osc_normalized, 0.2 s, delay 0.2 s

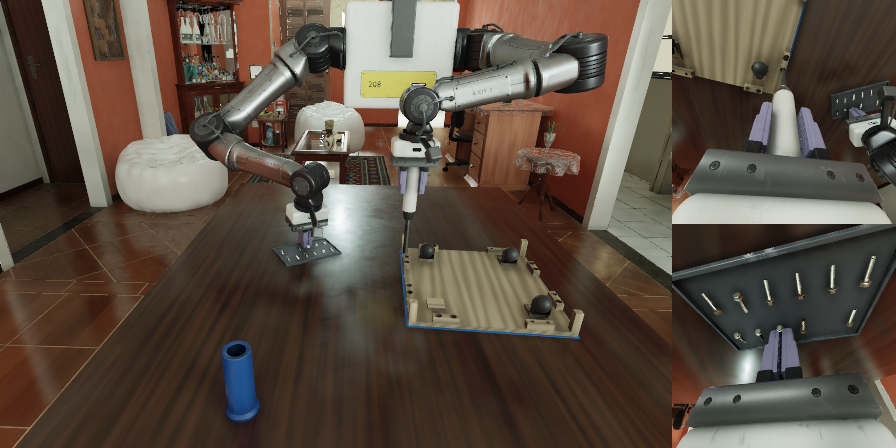R 339 -248 19, -20 -10 -98, 46 -89 0, 2. L 437 -4 196, 0 -1 -100, 0 -100 1, 30. Base. Camera 1295 -159 466, -92 -1 -39, -1 100 1

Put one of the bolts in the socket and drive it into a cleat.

[0.000, 0.000, 0.000, 0.000, 0.000, 0.000, 0.99, 0.000, 0.002, 0.035, 0.000, 0.000, 0.000, 0.98, 0.000, 0.000, 0.000]
